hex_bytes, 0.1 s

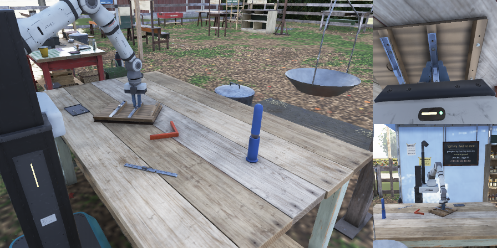R -273 530 1339, 0 100 0, 99 0 -12, 15. Base. Camera 578, 0 44 90, 100 0 0

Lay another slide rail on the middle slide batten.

80D7FF800800800800FF5800800800
